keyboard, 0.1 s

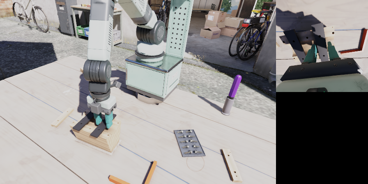R -122 470 520, 1 100 2, 91 0 -41, 38. Camera 596, 1 53 85, 100 -2 0

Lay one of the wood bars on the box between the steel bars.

> a1 r3
